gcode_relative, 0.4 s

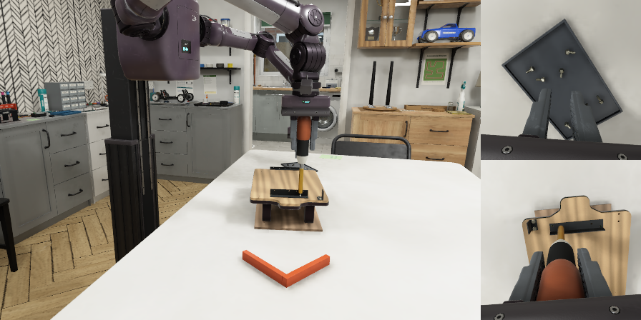R 551 -264 222, 0 -1 -100, -98 -20 0, 35. L 489 308 58, 0 -1 -100, -100 6 0, 20. Base. Camera 633 -1108 395, -27 93 -25, 96 28 1

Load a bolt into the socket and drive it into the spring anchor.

T1 G91 G1 X-0.3 Y-0.3 Z-3.0 A0.0 B0.0 C0.0 S0.4
